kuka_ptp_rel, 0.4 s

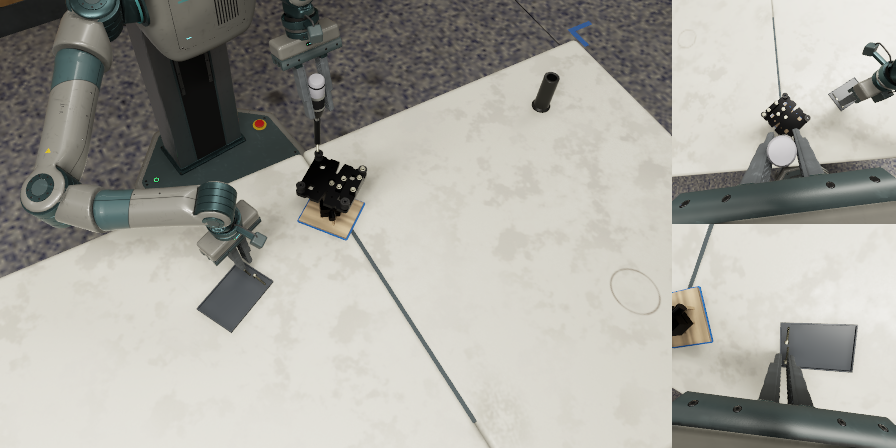R joints 72 43 -66 96 -97 98 -142, 629 -248 811, -3 12 -99, 21 -97 -13, 10. L joints 110 19 -80 111 -86 98 -93, 552 10 1063, 34 -3 -94, -9 -100 0, 33. Torso joints 581. Base. Camera 1322 -527 2128, -42 32 -85, 59 81 1

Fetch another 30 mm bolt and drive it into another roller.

R: PTP_REL {A1 -0.28, A2 -0.15, A3 -0.23, A4 -0.41, A5 -0.12, A6 -0.12, A7 -0.51}
L: GRIP(17.7)
